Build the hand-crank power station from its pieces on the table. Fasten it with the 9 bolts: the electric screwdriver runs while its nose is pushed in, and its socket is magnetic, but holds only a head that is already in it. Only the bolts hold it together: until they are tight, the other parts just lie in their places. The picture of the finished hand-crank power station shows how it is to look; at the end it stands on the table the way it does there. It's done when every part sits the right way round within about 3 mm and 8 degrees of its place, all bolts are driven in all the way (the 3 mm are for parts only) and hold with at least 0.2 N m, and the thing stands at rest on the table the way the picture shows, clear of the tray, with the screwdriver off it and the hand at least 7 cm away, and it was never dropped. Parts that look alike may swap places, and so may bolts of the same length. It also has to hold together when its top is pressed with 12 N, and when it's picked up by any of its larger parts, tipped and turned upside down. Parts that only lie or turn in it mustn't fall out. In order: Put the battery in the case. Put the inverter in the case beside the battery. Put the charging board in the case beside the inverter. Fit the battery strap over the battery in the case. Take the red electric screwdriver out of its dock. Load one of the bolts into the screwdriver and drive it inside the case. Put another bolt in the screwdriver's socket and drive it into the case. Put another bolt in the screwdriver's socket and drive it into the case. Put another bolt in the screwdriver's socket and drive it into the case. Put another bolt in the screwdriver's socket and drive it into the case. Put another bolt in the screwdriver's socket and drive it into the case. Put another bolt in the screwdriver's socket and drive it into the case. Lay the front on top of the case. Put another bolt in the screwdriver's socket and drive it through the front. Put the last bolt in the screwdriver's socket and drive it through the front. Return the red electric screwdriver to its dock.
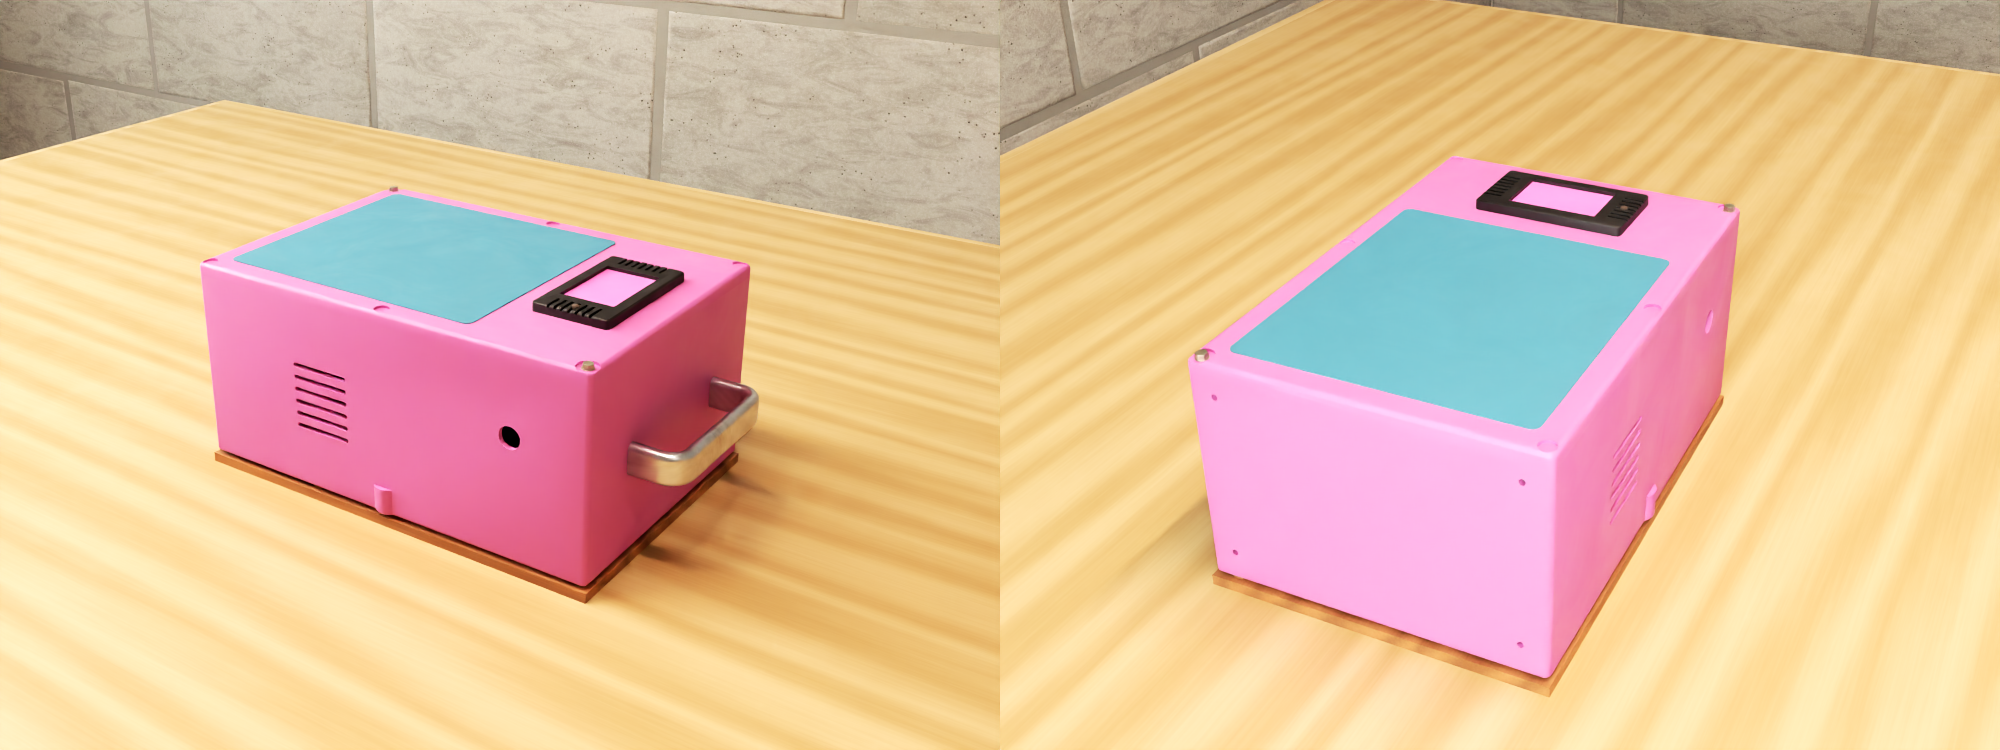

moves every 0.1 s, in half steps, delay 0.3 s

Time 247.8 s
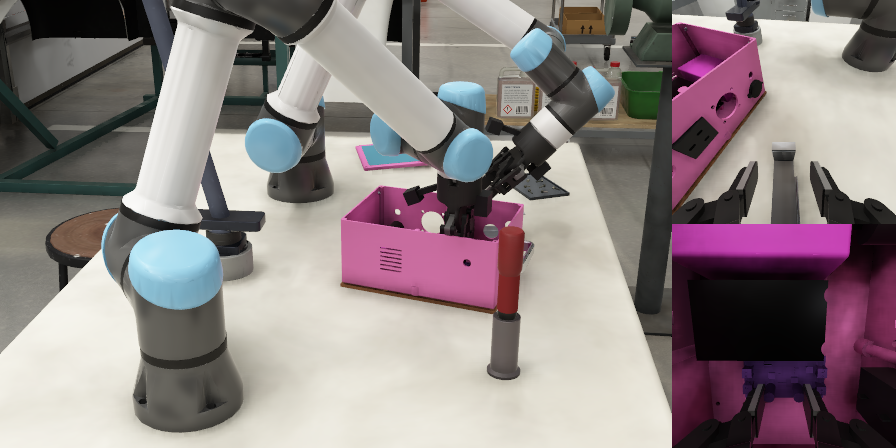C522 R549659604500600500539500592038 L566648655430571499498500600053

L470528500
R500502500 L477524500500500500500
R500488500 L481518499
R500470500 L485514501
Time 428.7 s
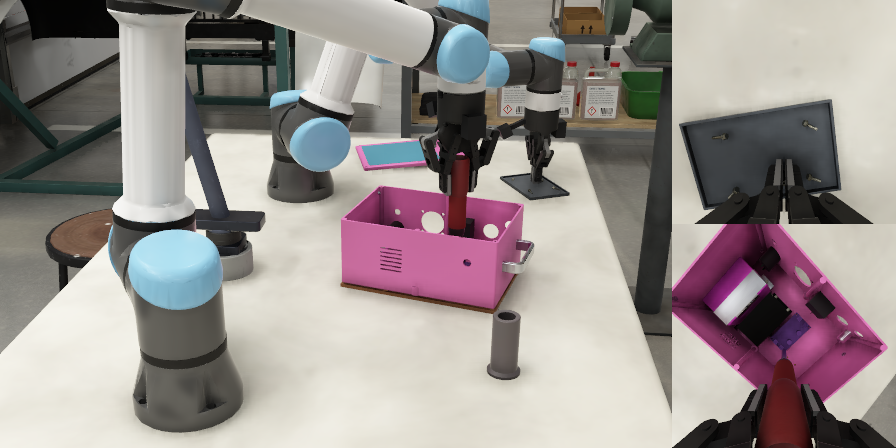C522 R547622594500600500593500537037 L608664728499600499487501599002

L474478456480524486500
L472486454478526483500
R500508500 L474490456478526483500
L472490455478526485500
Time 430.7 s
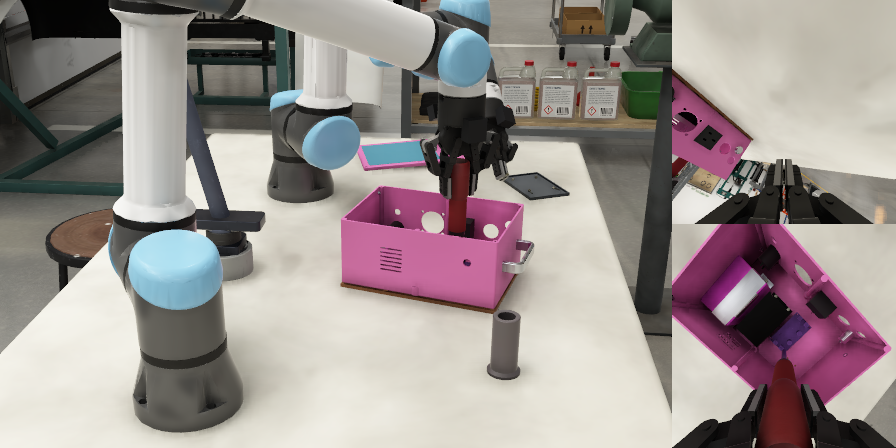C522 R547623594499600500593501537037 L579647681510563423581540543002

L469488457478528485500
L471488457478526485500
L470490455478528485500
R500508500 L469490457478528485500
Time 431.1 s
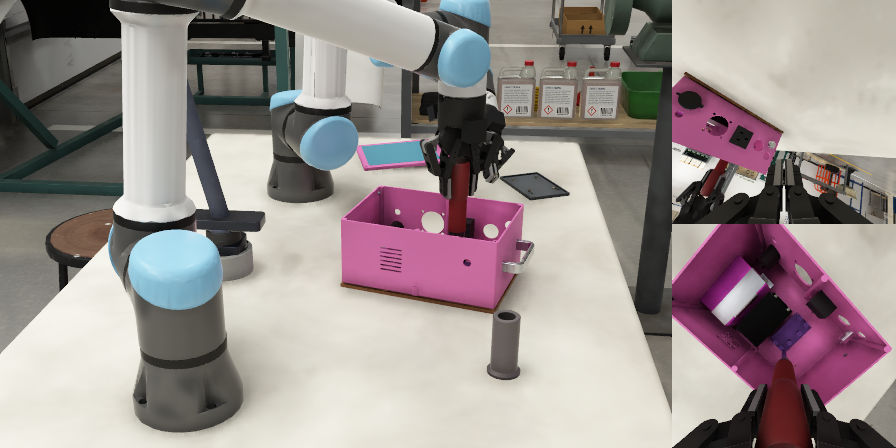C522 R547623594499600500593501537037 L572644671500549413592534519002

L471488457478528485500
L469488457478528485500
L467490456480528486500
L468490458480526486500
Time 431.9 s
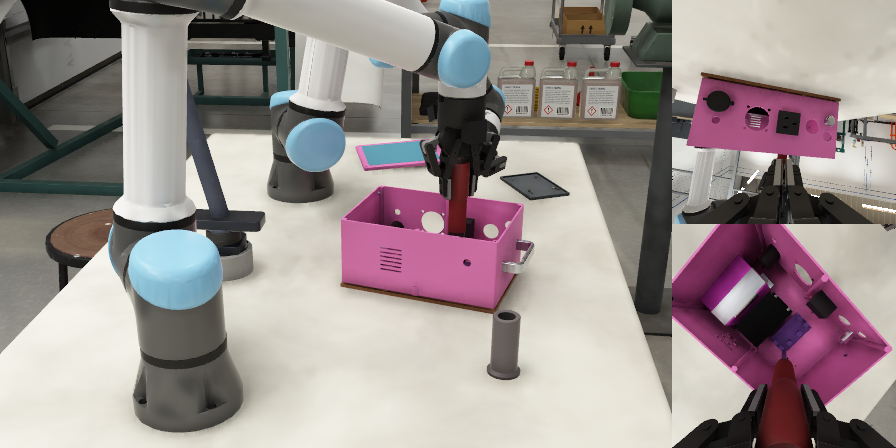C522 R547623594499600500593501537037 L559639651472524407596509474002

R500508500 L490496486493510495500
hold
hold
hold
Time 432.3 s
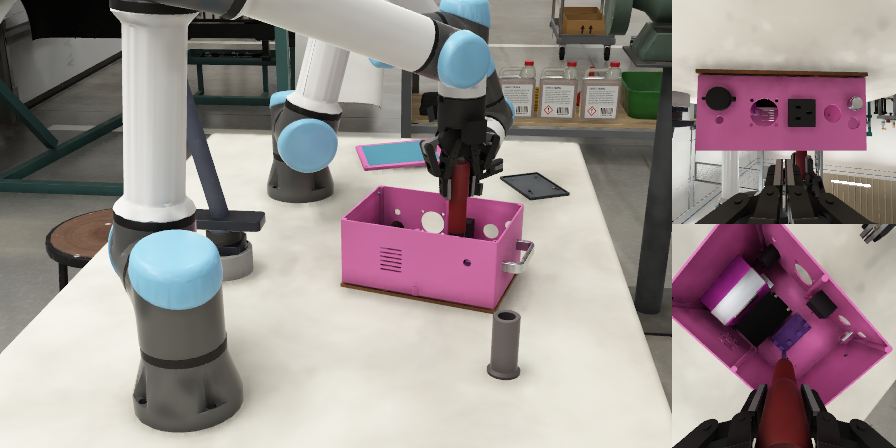C522 R547624594500600500593501537037 L555638646462518409592500462002

hold
hold
hold
hold
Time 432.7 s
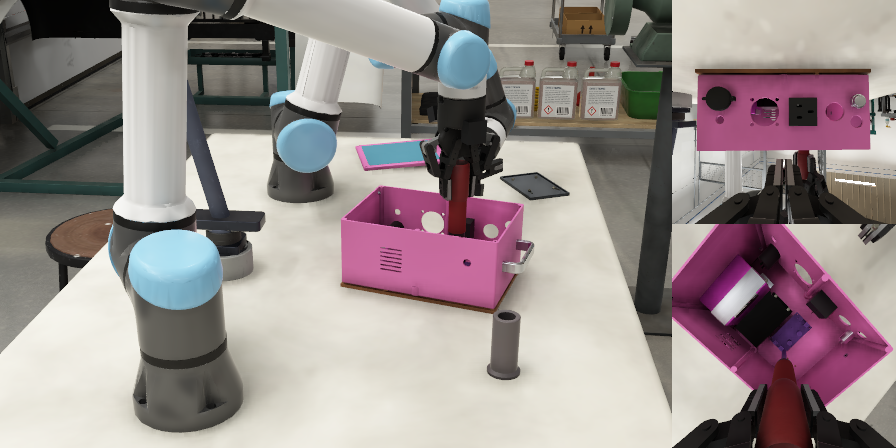C522 R547624594500600500593501537037 L555638646462518409592499461002

hold
hold
hold
hold
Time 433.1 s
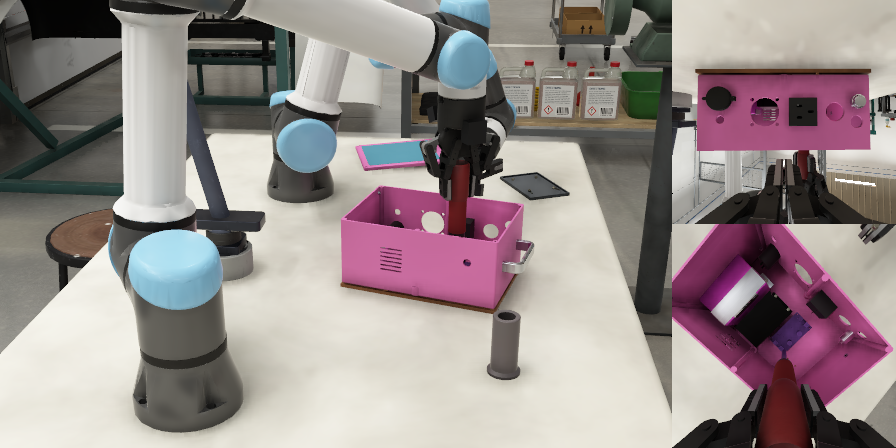C522 R547624594500600500593501537037 L555638646462518409592499461002

hold
hold
hold
hold
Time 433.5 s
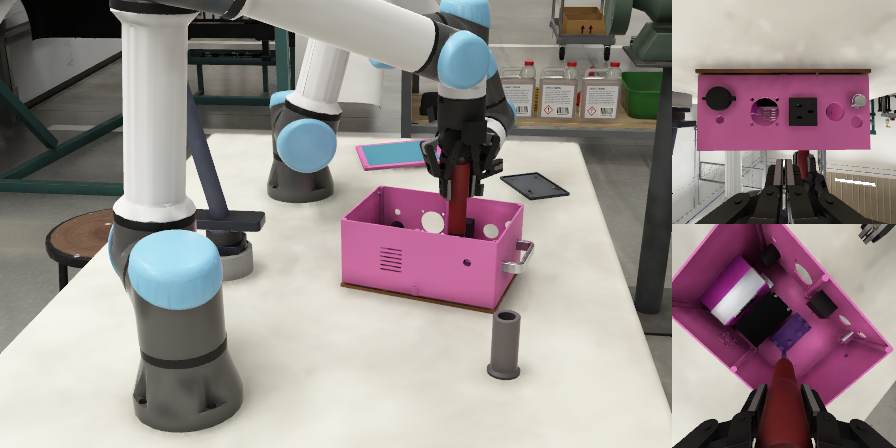C522 R547624594500600500593501537037 L555638646462518409592500461002

R500504500
R498488499
R498468499
R500446500
R502428501
R502422501
R499422502
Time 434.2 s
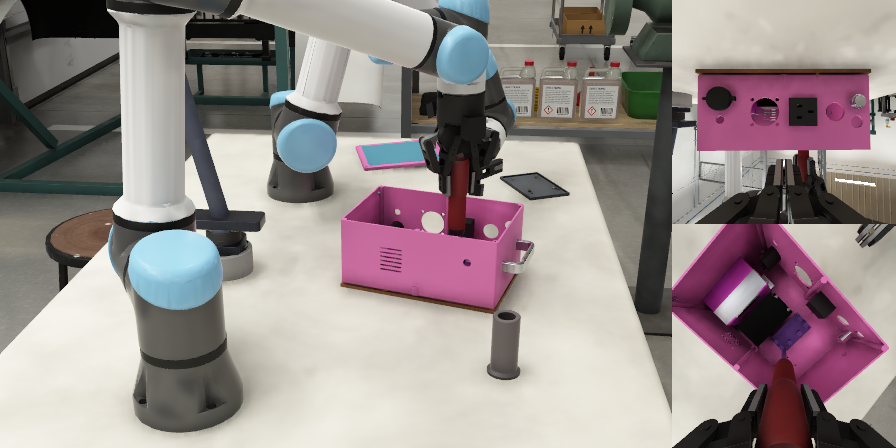C522 R547619594500600500593500537037 L555638646462518409592500461002

R499422502
R501424503
R505428517500504500500
R505432538500508500500
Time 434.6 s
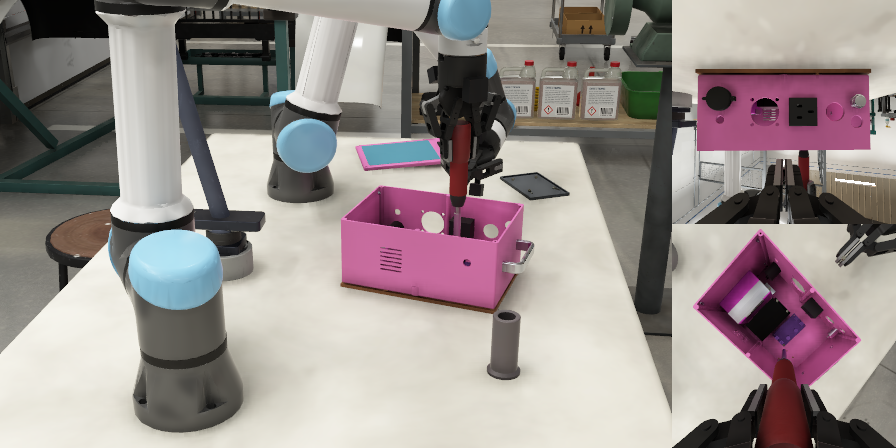C522 R547603594500600500593500537037 L555638646462518409592500461002

R509460567499514502500
R513486592502520501500
R514500599502522501500
R516496602503522499500
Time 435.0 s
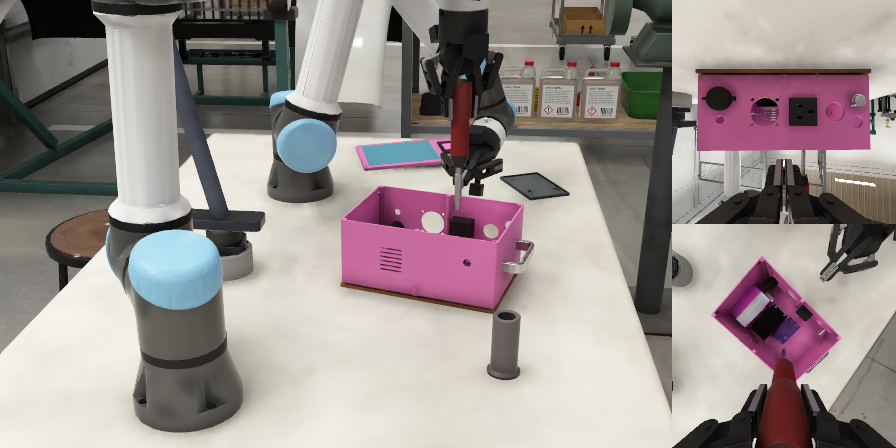C522 R548588600500600500594500533037 L555638646462518409592500461002

R515498604503522499500
R514498601502522501500
R514498588502520501500
R512500577503516499500
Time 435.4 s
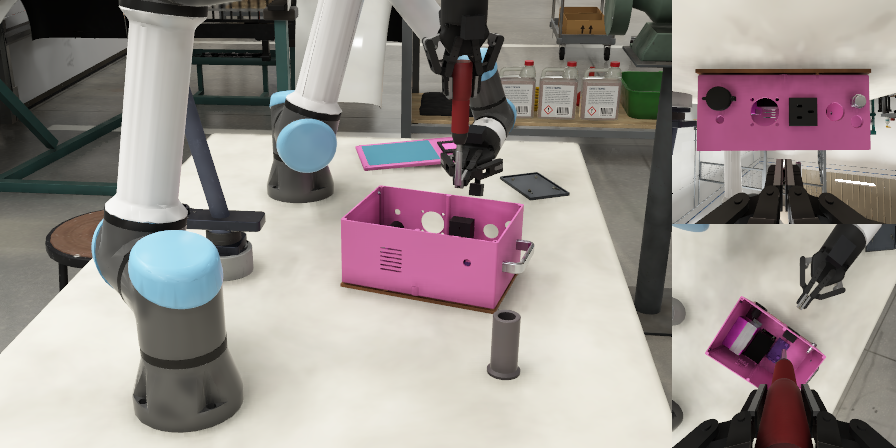C522 R551587622500600500599500517037 L555638646462518409592500461002

R506510551503510499500
R504518525502506501500
R503512510
hold
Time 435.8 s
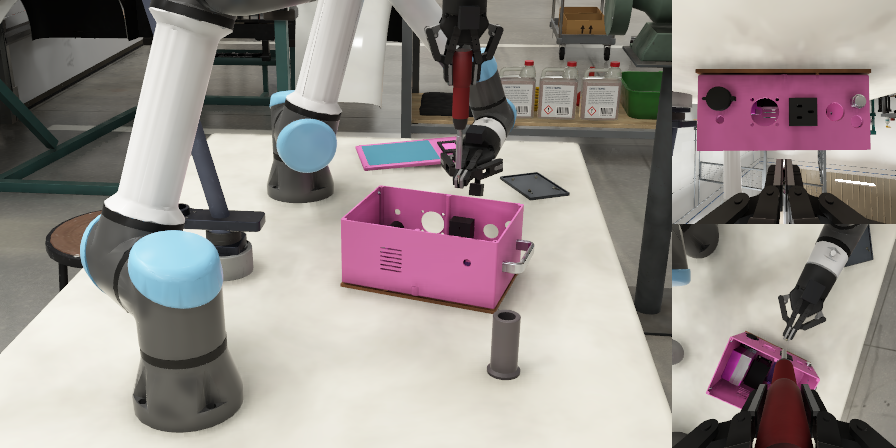C522 R553587641500600501600500503037 L555638646462518409592500461002

R500498500
hold
hold
hold
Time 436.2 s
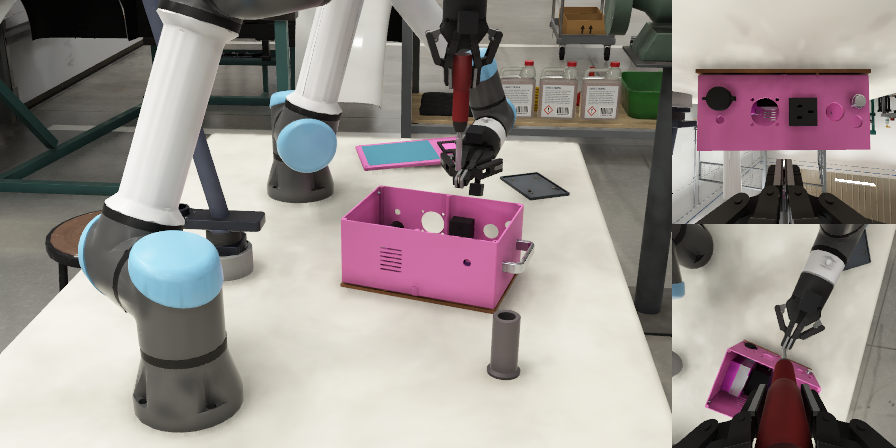C522 R553590643500600502600500502037 L555638646462518409592500461002

hold
R501504498
R503508499
R503508499
R500506500500496500500
R500504500500478500500
R500502500500458500500
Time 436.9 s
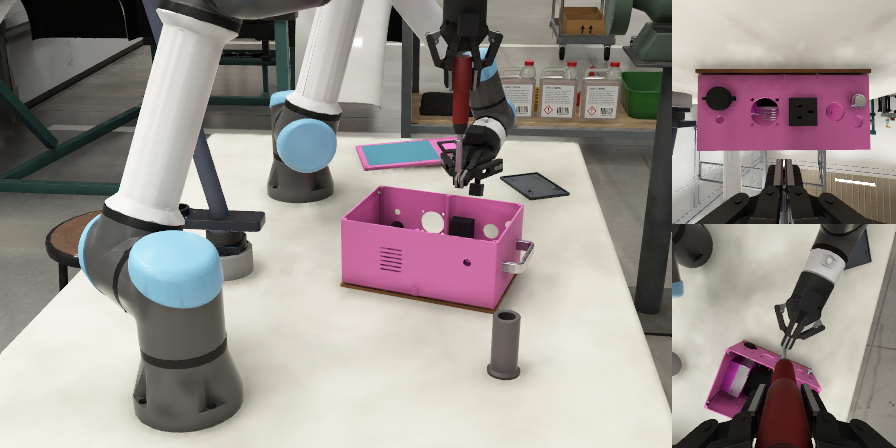C522 R554591643500600501600500502037 L555638646462518409592500461002

R500500500500450500500
R500500500500446500500
R502500501500432500500
R501498503500418500500
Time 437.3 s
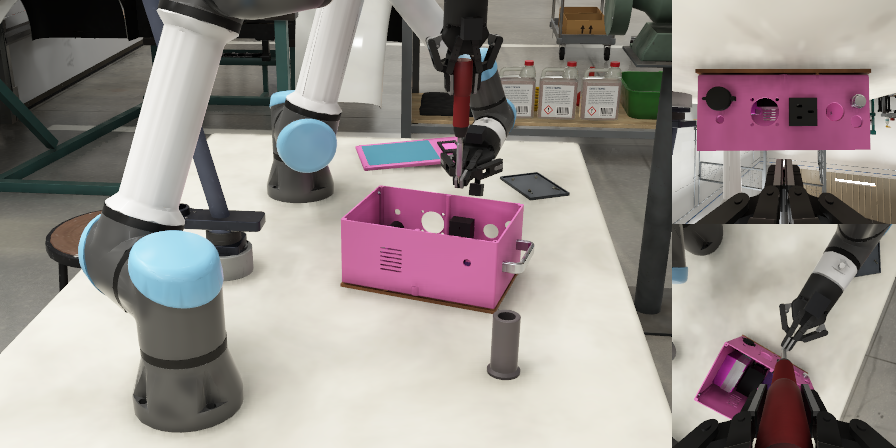C522 R554592643499600501597500524037 L555638646462518409592500461002

R499498502501412498500
R499498502501410498500
R500498500500408500500
R500498500500410500500
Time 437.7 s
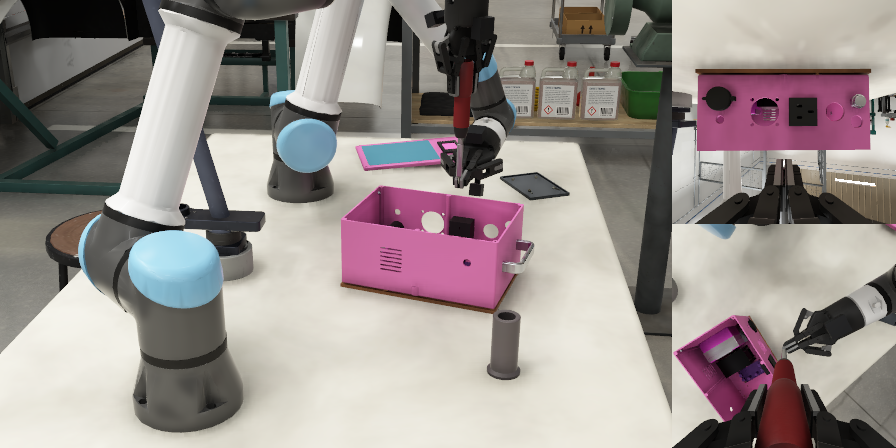C522 R554593643499600501570500571037 L555638646462518409592500461002

R500498500500426500500 L500500500
R500498500500494500500
R500500500500560500500
R500500500500588500500
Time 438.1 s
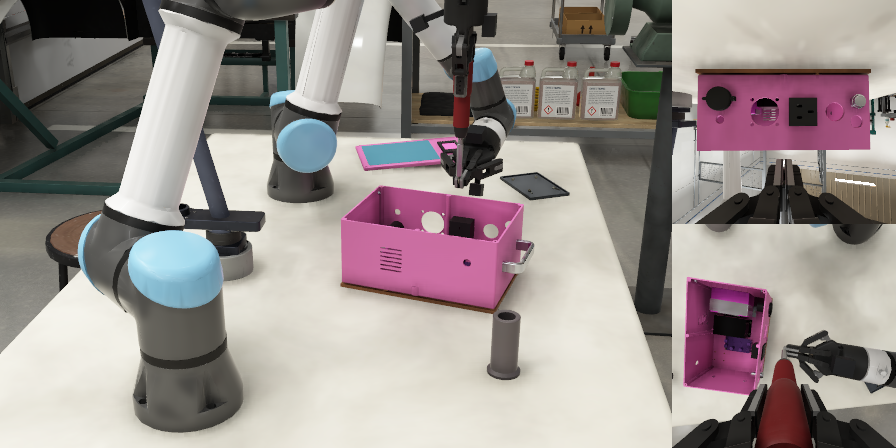C522 R554593643499600500509500600037 L555638646462518409592500461002

R501500498500592500500
R501498498500590500500
R501498498500592500500
R500498500500592500500
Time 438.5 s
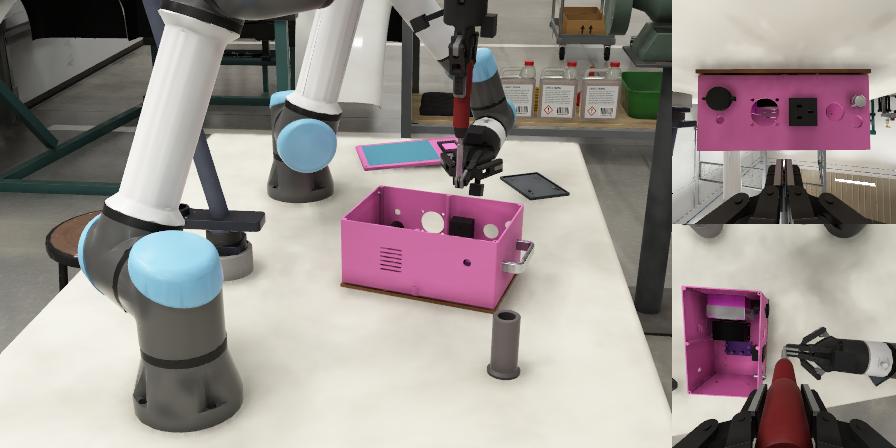C522 R554593643499600501550500587037 L555638646462518409592500461002

R500498500498590499500
R500498500498584499500
hold
R501498498500498500500
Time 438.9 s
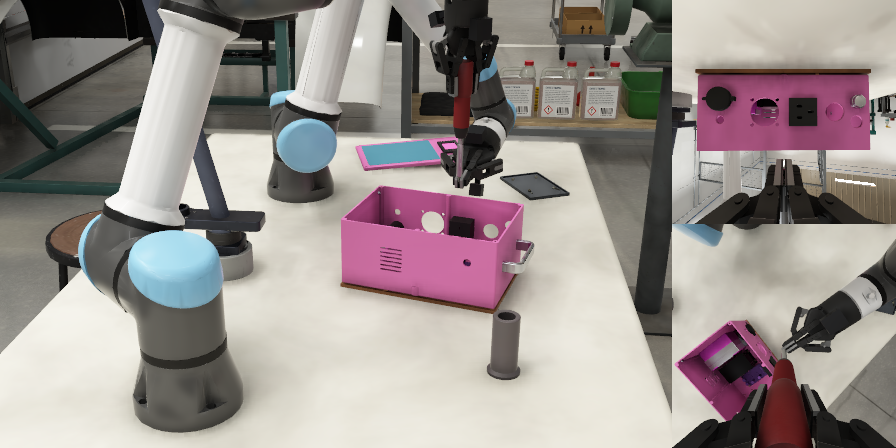C522 R554593643499600502594500534037 L555638646462518409592500461002

R501500498500478500500
R500500500498474499500
R500498500498482499500
R500498500
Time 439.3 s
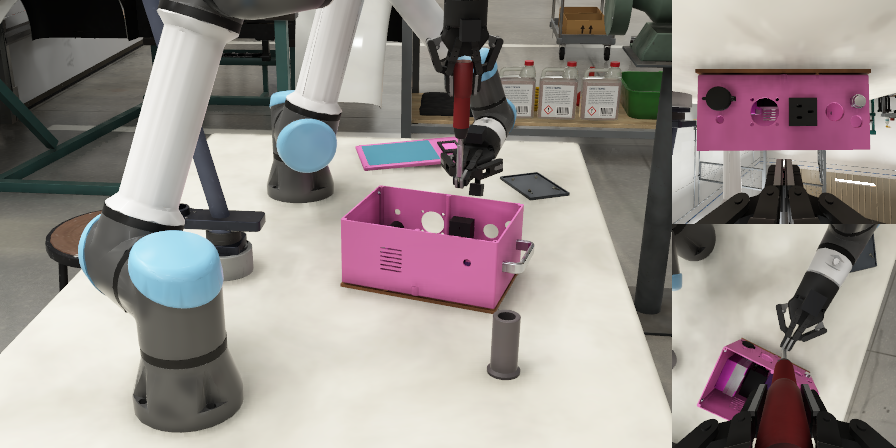C522 R554593643499600502599500512037 L555638646462518409592500461002

hold
hold
hold
hold
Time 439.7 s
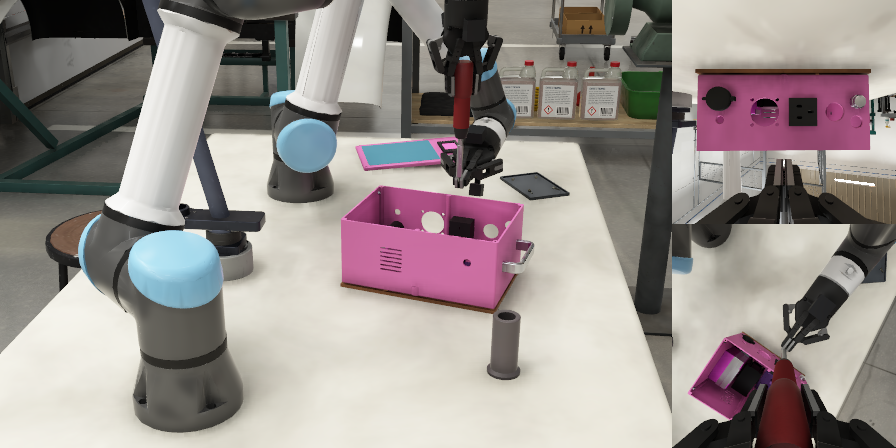C522 R554593643499600501598500522037 L555638646462518409592500461002

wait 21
L500500500500500500503
hold
L501500503
R499482497 L508498518
R497464490 L517496536504500500500
R487464465501496498500 L525500552513500494500
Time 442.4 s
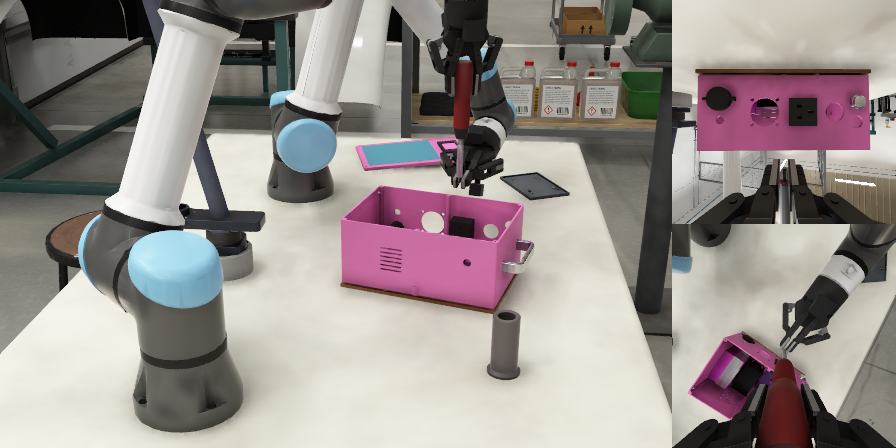C522 R554593643500600501598500522037 L555638646462518409592500461008

R476480433500492500500 L533506566523500489505
R468494413500492500500 L533512566530500488500
R468500409498492499500 L533514561535500487497
R467500411497490501500 L532516557535498487500
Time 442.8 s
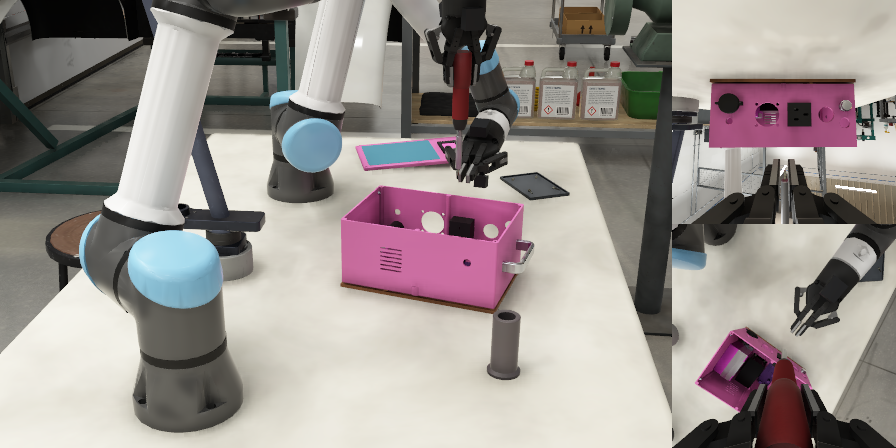C522 R551587635500600501597500525037 L560638657463527411592500462013

R465498410497490501500 L532514557535498487500
R466498408498490499500 L530514558537500486500
R467500411498492499500 L531516561537500486500
R473518428497494501500 L531516561537498486500
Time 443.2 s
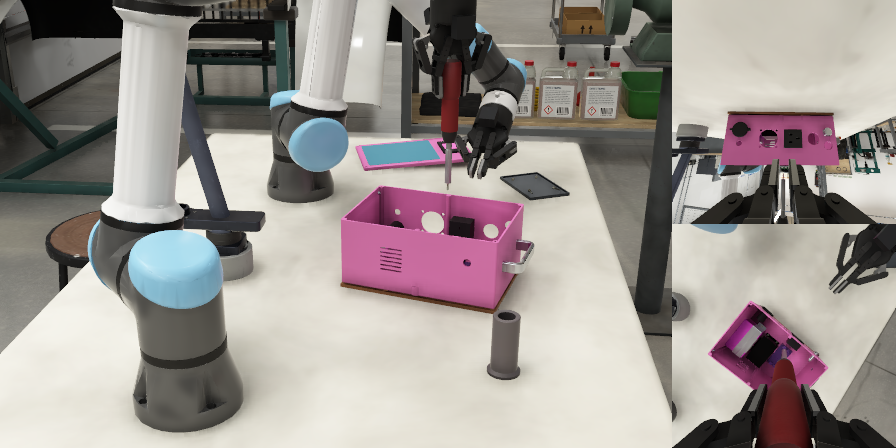C522 R544588615500600501595500532037 L567641670468551420593501463010

R481540453497496501500 L530514558537498486500
R492558476 L531514561537500486500
R496560492500498500500 L529514560535500485500
R498562499 L531514561537498486500
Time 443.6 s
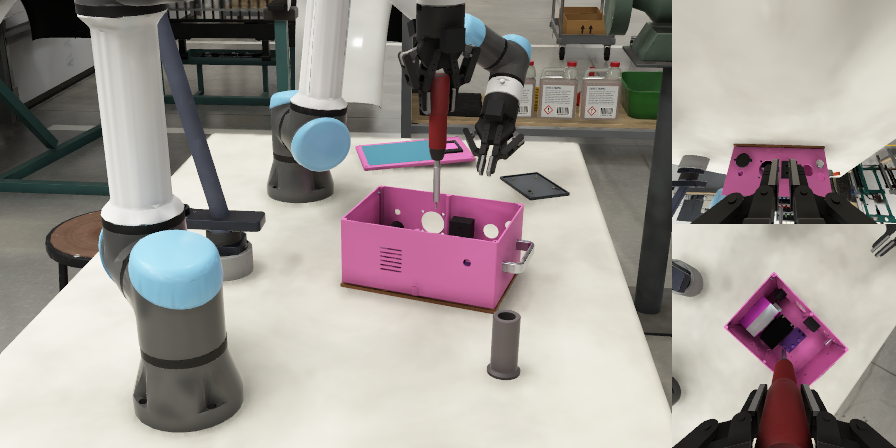C522 R538593599500600500593500537037 L574644684474573437593502464010

R499560502 L531514561537498486500
R499560502 L530514562537500486500
R500556500 L529514560535500485500
R500546500 L528514562535500485500
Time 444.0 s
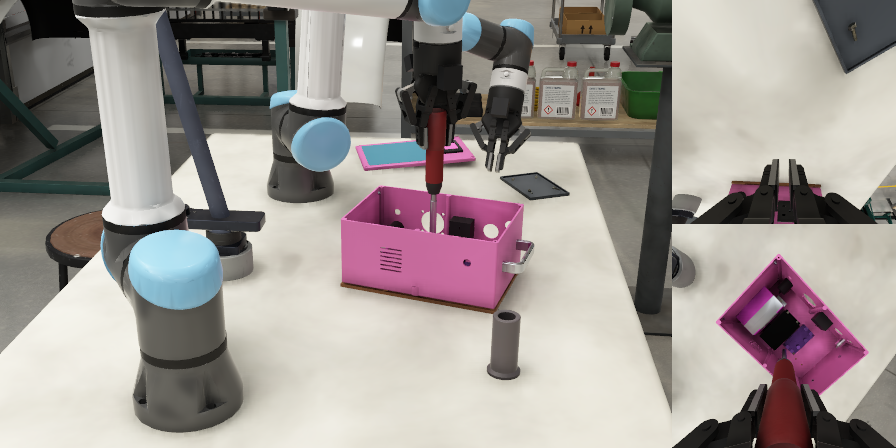C522 R538607598499600500593500537037 L580647697483589458594502466010

R500532500 L528512562537500486500
R500516500 L528512562537498486500
R500504500 L528514562535498485500
L530512562535498485500
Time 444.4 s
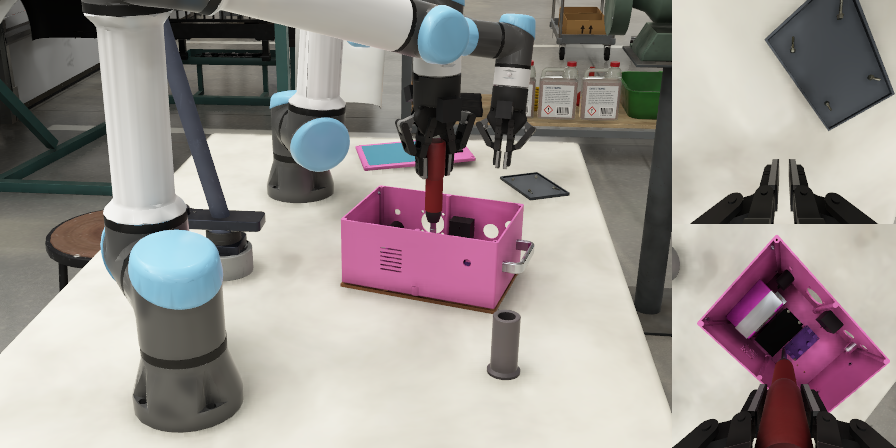C522 R538617598500600500593500537037 L586650711492598483594502466010

L529512560537500486500
L526512561537500486500
L525514558535500485500
L520518544528500489500
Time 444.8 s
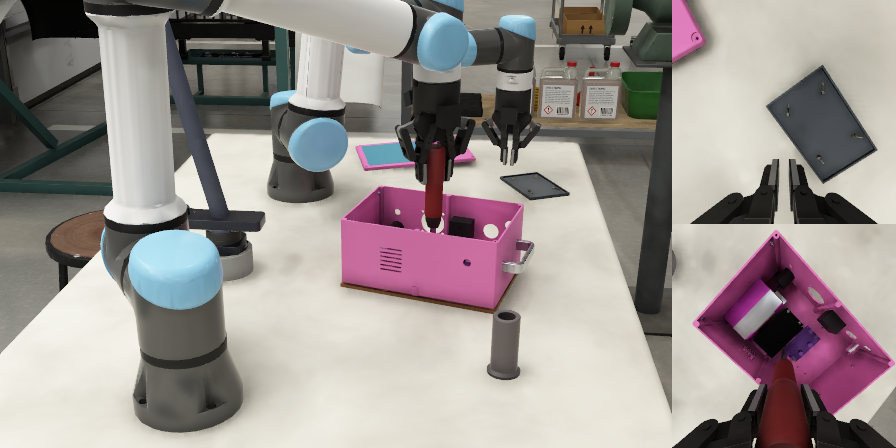C522 R538618598500600500593500537037 L593653725502600509595501468010

L512524526517500494500
L506518513510500495500
L502508505
hold
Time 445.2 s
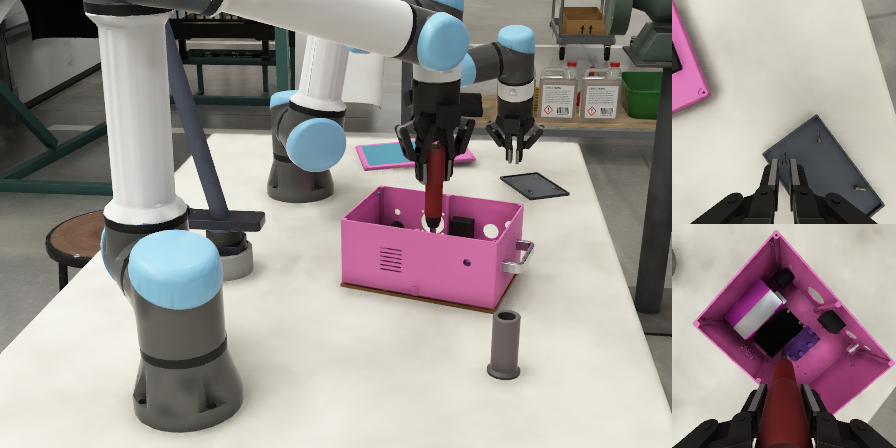C522 R538618598500600500593500537037 L597656734509596527595500468010

hold
hold
hold
hold
hold
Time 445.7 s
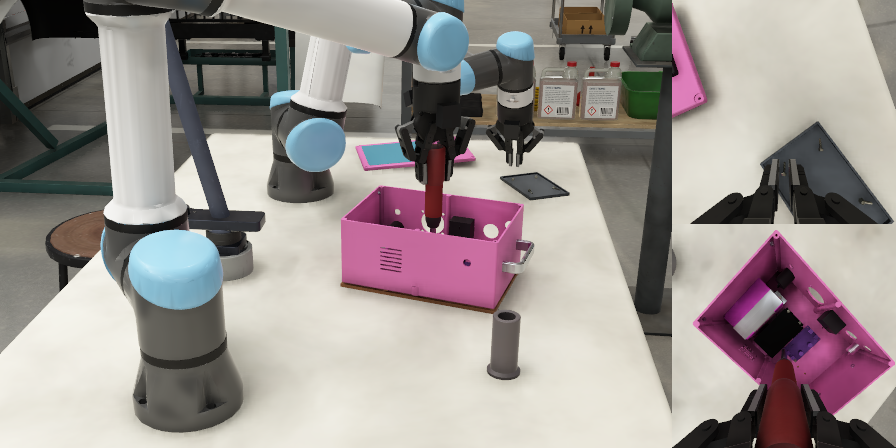C522 R538618598500600500593500537037 L597657735510595529595500468010

hold
hold
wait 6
L500502500
R500502500 L500512500500498500500
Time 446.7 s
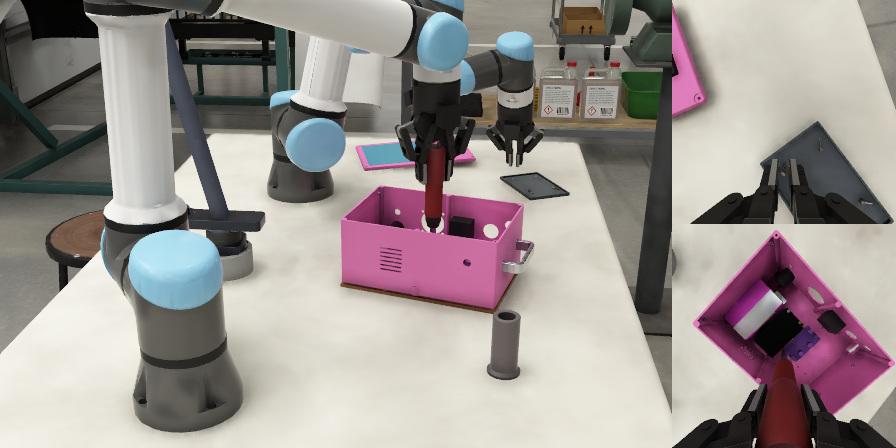C522 R538618598500600500593500537037 L597657735510595529595500468010

R501504498 L499522497
R501504498 L501526498500498500500
R500502500 L500524500
R500504500 L499520502
R500506500 L500514500
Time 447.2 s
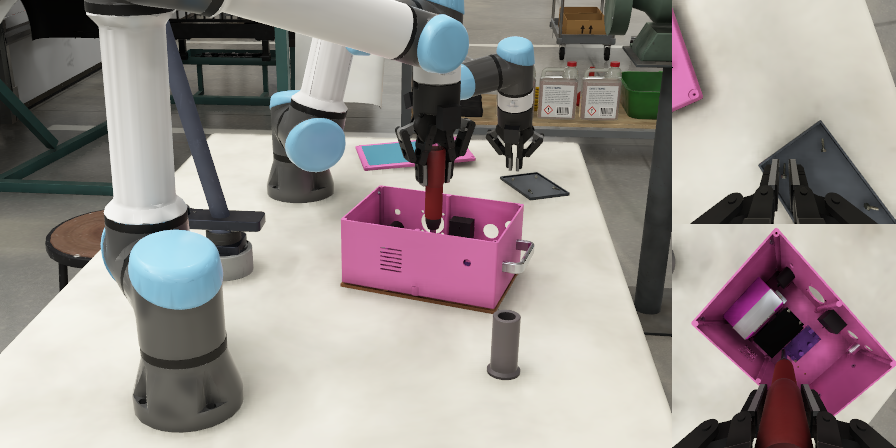C522 R538619598500600500593500537037 L597661735510595529595500470010

R500504500 L500508500
R500502500 L500506500
hold
R500500500 L500502500
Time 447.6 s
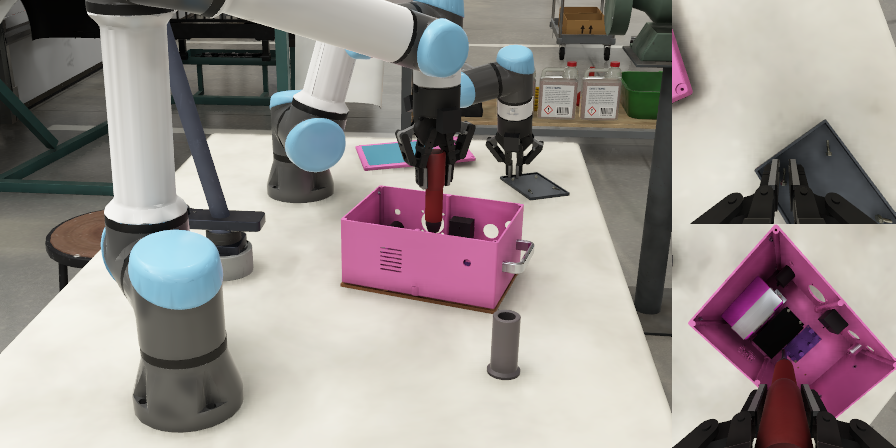C522 R538620598500600500593500537037 L597665735510595530595500470010

hold
L500502500500500500495
L500502500500500500495
L500502500500500500494
hold
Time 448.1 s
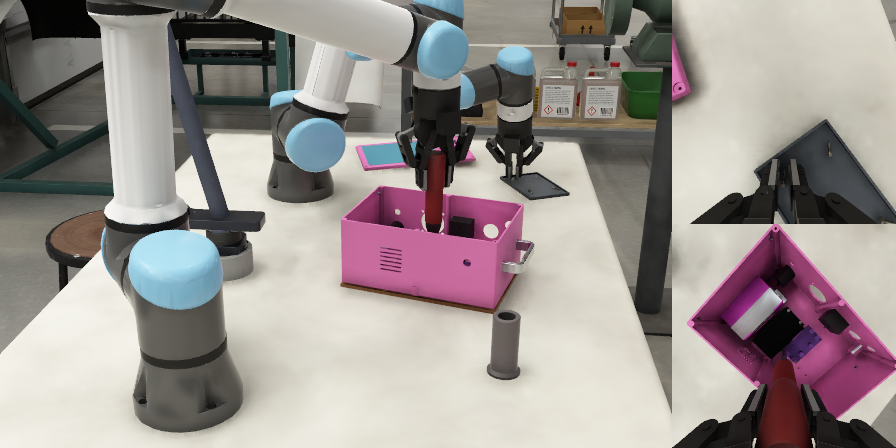C522 R538621598500600500593500537037 L597665735510595530595500470008

hold
hold
hold
hold
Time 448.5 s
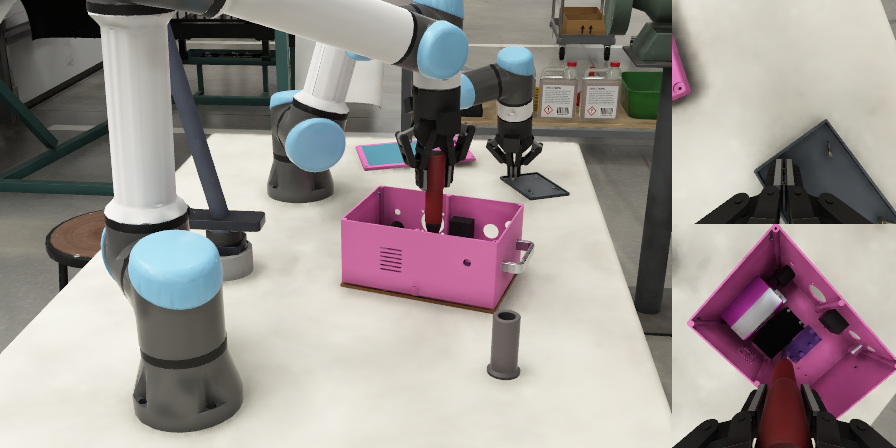C522 R538621598500600500593500537037 L597665735510595529595500470002

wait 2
R500500500 L499496497
R500504500 L498476495497500501500
R500510500 L494458483492500504500
R500512500 L482456457480500508500
R500512500 L471466434472502511500
L468472424468502512500
L467480422465502513500
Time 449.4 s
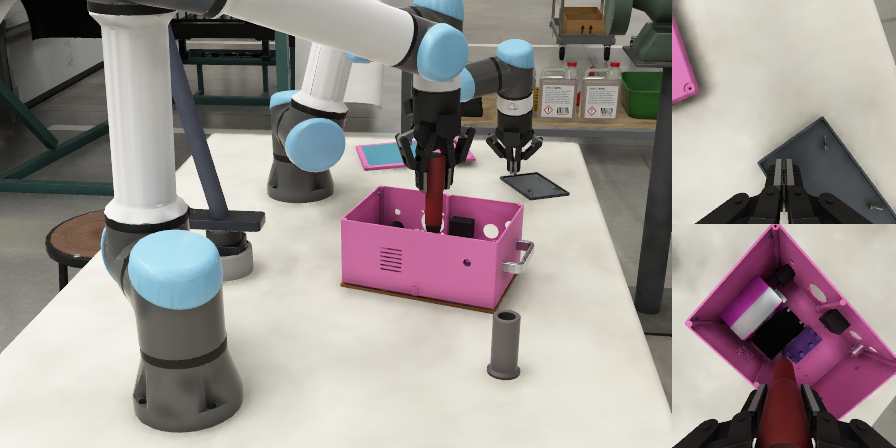C522 R538622598500600500593500537037 L596659732508596525595500469002

L465482421465502515500
L465482421465502515500
L463482420463502514500
R500508500 L463482420463502514500
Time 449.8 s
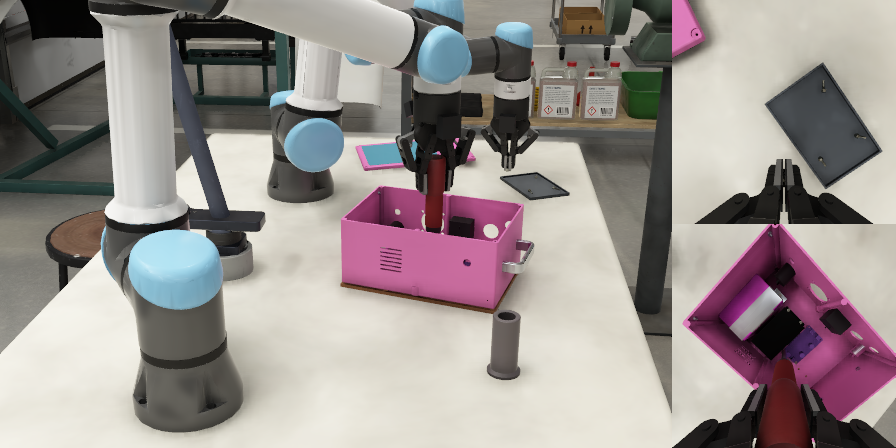C522 R538622598500600500593500537037 L589654715500600502595501468002

L463482422465502515500
R498508499 L465482423465502515500
L463482420463502514500
L463482422463502514500
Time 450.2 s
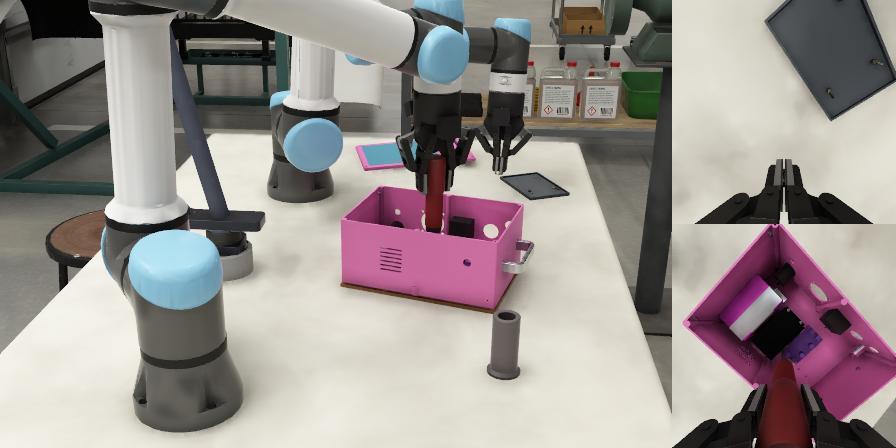C522 R538623598500600500593500537037 L581650698490597477594501466002

R500508500 L462480424465502515500
R500508500 L462482424465500513500
L462482424465500513500
R500508500 L460480423463502514500
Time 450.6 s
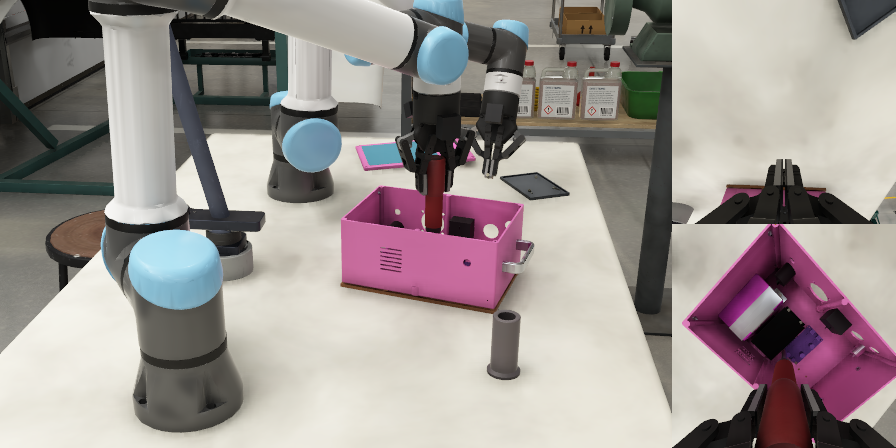C522 R538623598500600500593500537037 L573646680481586453593501464002

L461480426463502514500
L461482426465502513500
L463482428465502513500
L467484439470502512500
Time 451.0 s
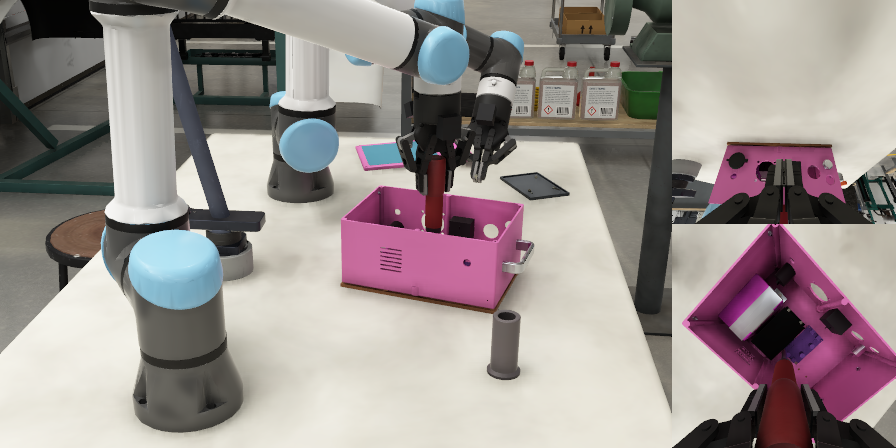C522 R538623598499600500593500537037 L564641663473570434593501463002

R500508500 L476488455478500509500
L483492470483500506500
L492496486
R498508499
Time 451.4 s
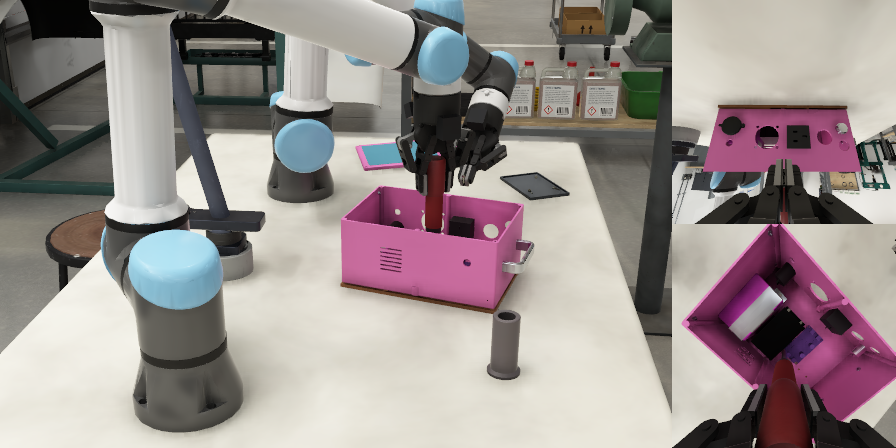C522 R538623598499600500593500537037 L557638649466551421592500461002

hold
L500502500
R500508500
hold
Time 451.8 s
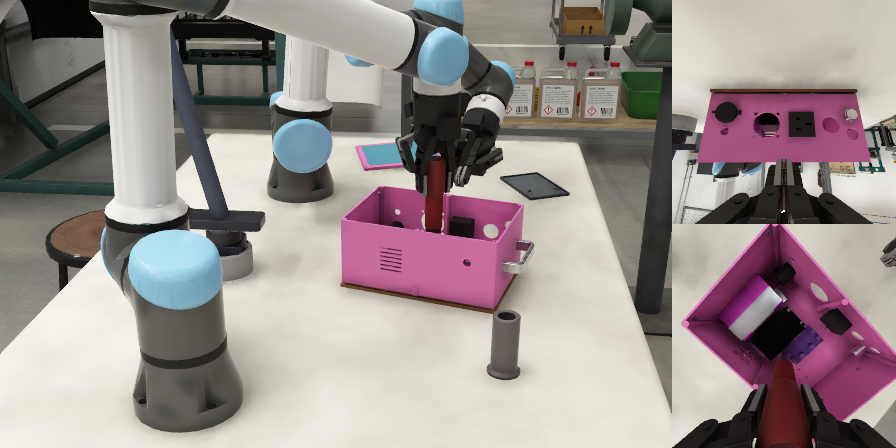C522 R538623598500600500593500537037 L555637646465545418592500461002

R500510500
hold
hold
hold
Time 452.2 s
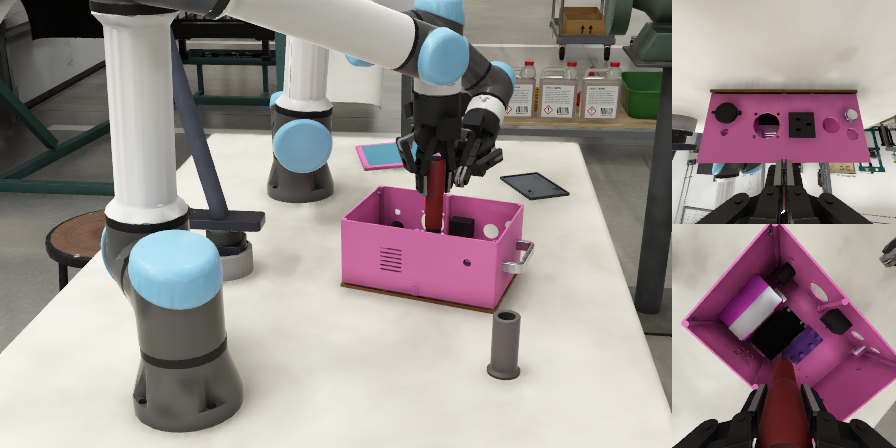C522 R538623598500600500593500537037 L555637646465545418592500461002

hold
hold
hold
hold
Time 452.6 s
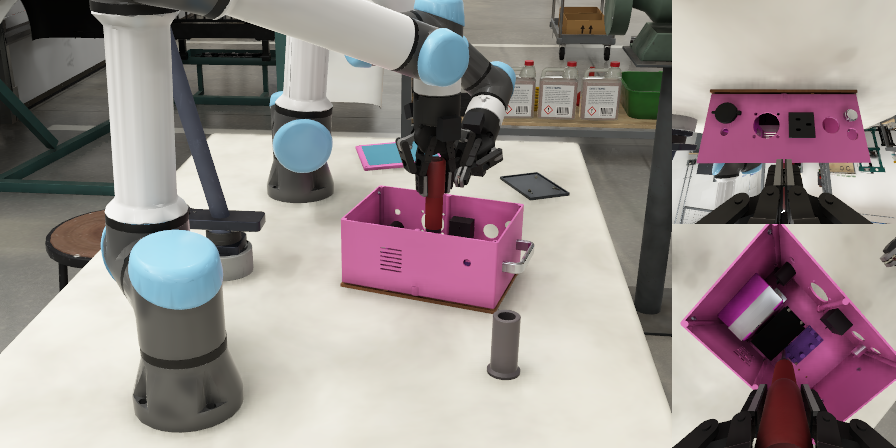C522 R538623598500600500593500537037 L555637646465545418592500461002

hold
R498510499
hold
hold
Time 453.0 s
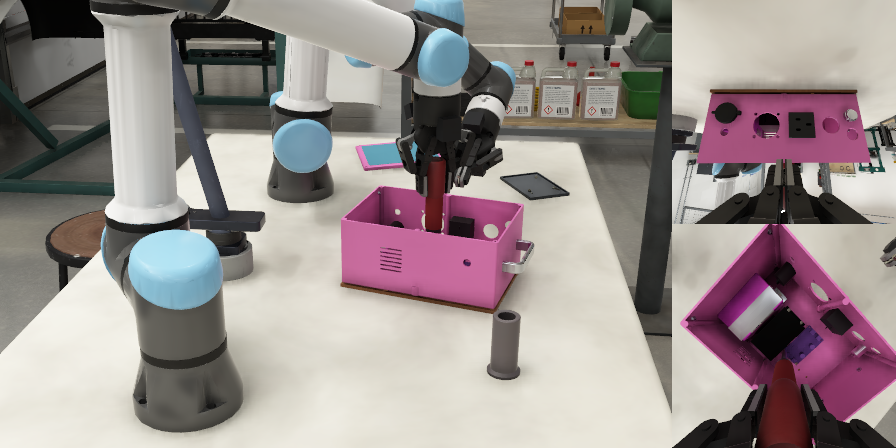C522 R538623598500600500593500537037 L555637646465545418592500461002

hold
R500508500
hold
hold
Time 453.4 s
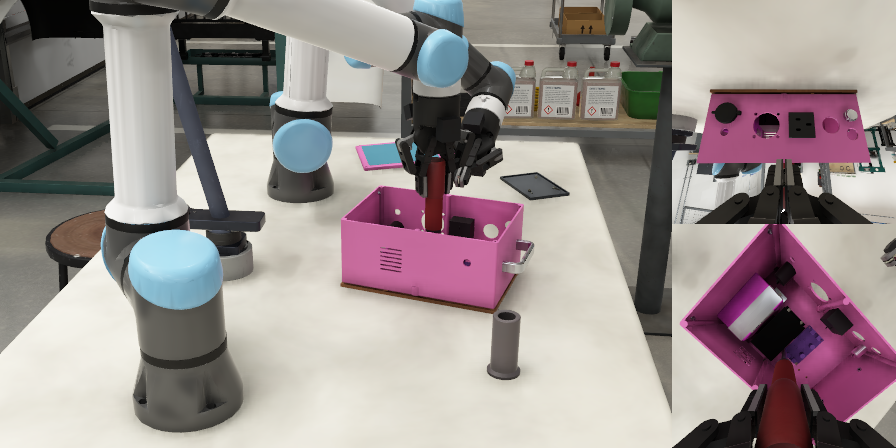C522 R538624598500600500593500537037 L555637646466545418592500461002

hold
hold
hold
hold
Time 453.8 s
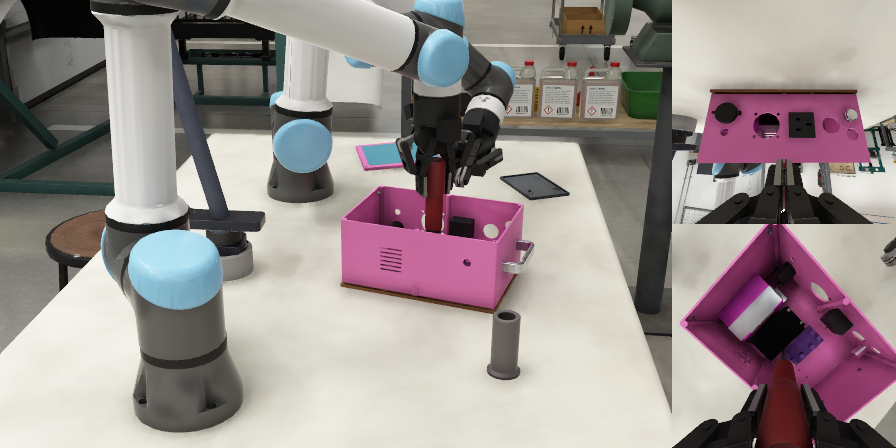C522 R538624598500600500593500537037 L555637646466545418592500461002

hold
hold
hold
hold
